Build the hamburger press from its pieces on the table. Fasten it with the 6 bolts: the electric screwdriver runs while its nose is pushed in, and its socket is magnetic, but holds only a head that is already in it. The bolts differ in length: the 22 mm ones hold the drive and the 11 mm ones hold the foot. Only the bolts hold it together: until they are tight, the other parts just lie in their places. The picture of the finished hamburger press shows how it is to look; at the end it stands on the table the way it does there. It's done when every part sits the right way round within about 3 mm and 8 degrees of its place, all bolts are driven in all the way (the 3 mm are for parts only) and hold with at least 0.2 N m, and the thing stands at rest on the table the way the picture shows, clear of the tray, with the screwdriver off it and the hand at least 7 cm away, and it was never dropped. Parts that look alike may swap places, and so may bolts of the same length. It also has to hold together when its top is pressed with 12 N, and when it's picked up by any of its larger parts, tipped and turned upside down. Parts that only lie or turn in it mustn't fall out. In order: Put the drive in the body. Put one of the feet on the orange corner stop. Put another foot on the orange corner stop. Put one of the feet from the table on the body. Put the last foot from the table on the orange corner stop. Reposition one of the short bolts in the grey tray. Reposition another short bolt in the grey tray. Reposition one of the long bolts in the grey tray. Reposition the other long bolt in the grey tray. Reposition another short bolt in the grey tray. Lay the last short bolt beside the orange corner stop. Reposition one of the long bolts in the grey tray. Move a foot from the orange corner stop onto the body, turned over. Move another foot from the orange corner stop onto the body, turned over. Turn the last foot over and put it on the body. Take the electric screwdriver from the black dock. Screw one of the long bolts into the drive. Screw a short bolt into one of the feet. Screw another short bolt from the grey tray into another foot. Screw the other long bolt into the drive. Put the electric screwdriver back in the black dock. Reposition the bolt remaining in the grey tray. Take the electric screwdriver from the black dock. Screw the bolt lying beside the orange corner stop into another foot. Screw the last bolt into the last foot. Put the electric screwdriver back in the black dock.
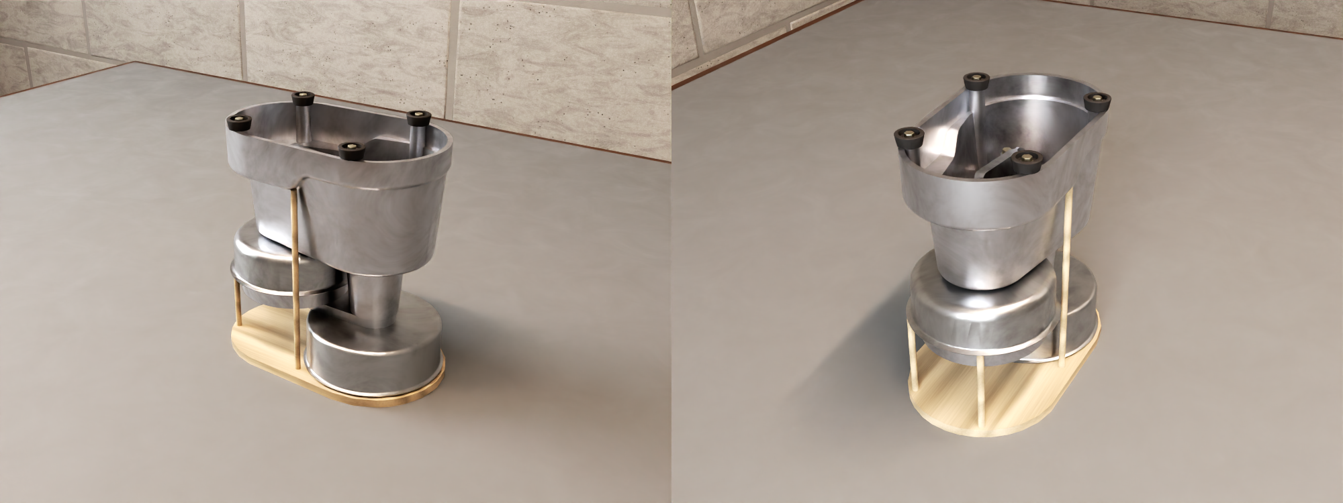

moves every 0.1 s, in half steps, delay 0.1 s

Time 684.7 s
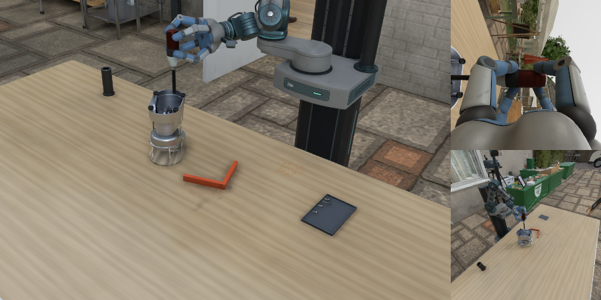C533 R467633589417503445460428557049t500466656i533500656m500534656r466500656e542584663

R578520421515488494500i462492478m499466483r540492476
R579524423519484496500i462492478m499466483r540492476
R581528422521482495500i462492478m499466483r540492476
R582528426521480495500i462492478m499466483r540492476
R582532430523478495500i462492478m499466483r540492476
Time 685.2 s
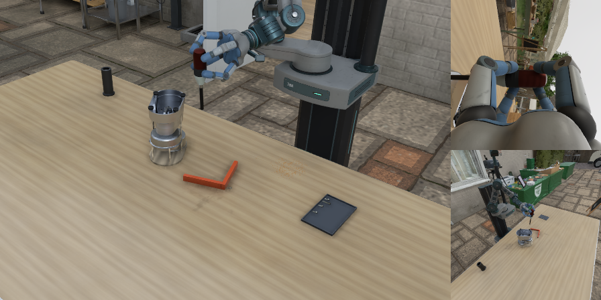C533 R488639568425516436450423539049t500466656i533500656m500534656r467500656e547584656

R581534434526476496500i462492478m499466483r540492476
R579534435528474496500i462492478m499466483r540492476
R579534435528472498500i462492478m499466483r540492476
R582534436528470498500t500524490i462492478r540492476
R584538438529468500500i462492478r540492476
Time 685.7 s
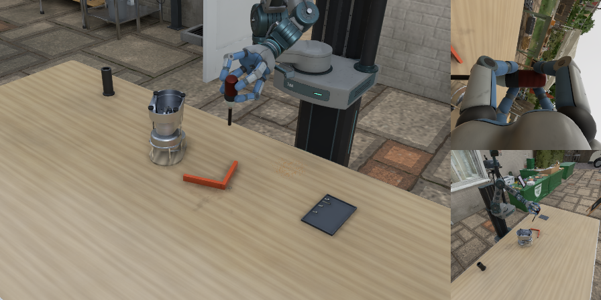C533 R510649550442535427443418507049t500466656i533500656m500534656r467500656e549583649

R584538438529468500500i462492478r540492476
R584538438531466501500i462492478r540492476
R583536440531466501500i462492478r540492476
R584534444530466504500i462492478m499467483r540492476
R585534448528464504500i462492478m499467483r540492476e509516459
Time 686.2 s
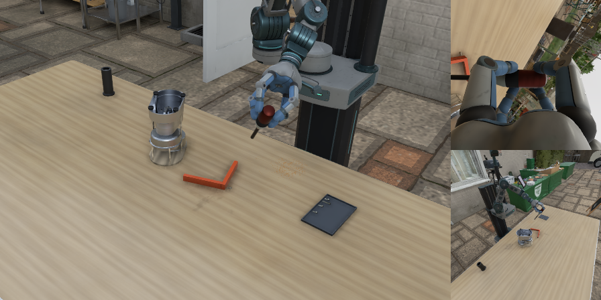C533 R532660534463555425447421468049t500466656i533500656m500534656r467500656e550583640

R587534449528464504500i462492478m499467483r540492476
R587536451528464504500i462492478m499467483r540492476
R591538450526464506500i462492478m499467483r540492476
R592540452526466506500i462492478m499467483r540492476
R590540455524468507500i462492479m499467483r540492476
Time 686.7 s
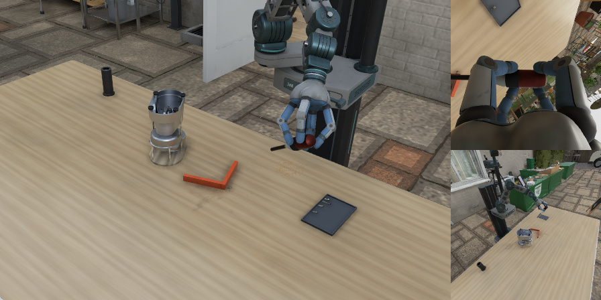C533 R556671520483572433467432435049t500466656i533500656m500534656r467500656e554588626

R590542453522468507500i462492479m499467483r540492476
R590544455520468506500i462492478m499467483r540492476
R590546455518470506500i462492478m499467483r540492476
R589546457516474507500i462492478m499467483r540492476
R591546457515476505500i462492479m499467483r540492476e548552432
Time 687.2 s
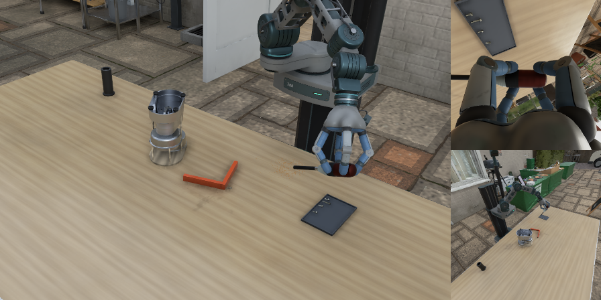C533 R580683508496584445492445417050t500466656i533500656m500534656r467500656e563596607

R592548461513480505500i462492479m499467483r540492476
R589552467509484504500i462492479m499467483r540492476
R586558472504490501500i462492478m499467483r540492476
R573558477i462492478m499467483r540492476
R544552488i462492479m499467483r540492476
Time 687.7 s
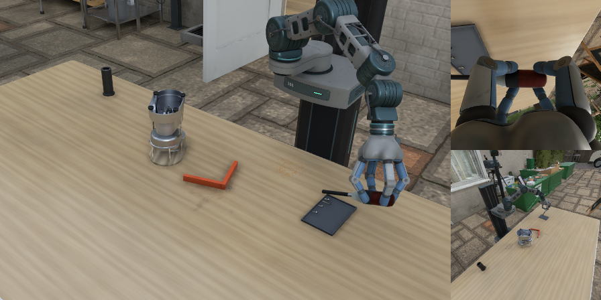C533 R603698499501589454506454412050t500466656i533500656m500534656r467500656e578610591

R516546496498500500500i462492479m499467483r540492476
R495534503i462492479m499467483r540492476
R488522509i462492479m499467483r540492476
R492510508i462492479m499467483r540492476
Ri462492479m499467483r540492476
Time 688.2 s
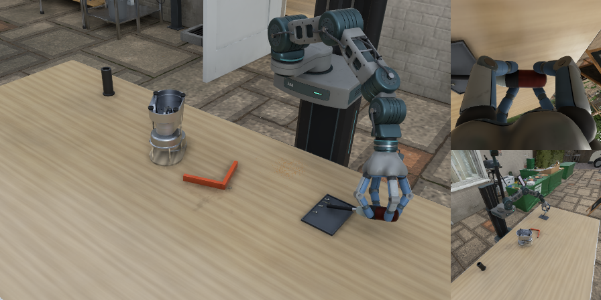C533 R606708498501588453506453412050t500466656i533500656m500534656r467500656e582616587

Ri462492479m499467483r540492476
Ri462492479m499467483r540492476
Ri462491479m499467483r540492476
Ri462491479m499467483r540492476
Ri462491479m499467483r540492476
Ri462491479m499467483r540492476
Ri462491479m499467483r540492476
Ri462491478m499467483r540492476
Ri462491478m499467483r540492476
Ri462491479m499467483r540492476
Ri462491479m499467483r540492476
Ri462491479m499467483r540492476
Ri462491478m499467483r540492476
Ri462491478m499467483r540492476
Ri462491479m499467483r540492476
Ri462491479m499467483r540492476
Ri462491479m499467483r540492476
Ri462491478m499467483r540492476
Ri462491478m499467483r540492476
Ri462491479m499467483r540492476
Ri462491479m499467483r540492476
Ri462491479r540492476
Ri462491479r540492476
Ri462491479r540492476
Ri462491479r540492476
Ri462491479r540492476
Ri462491479r540492476
R498498500i462491479r540491476
R495502503504498499500i462491479r540491476
R491504504505498497500i462491479r540491476
R489504505505498497500i462491479r540491476
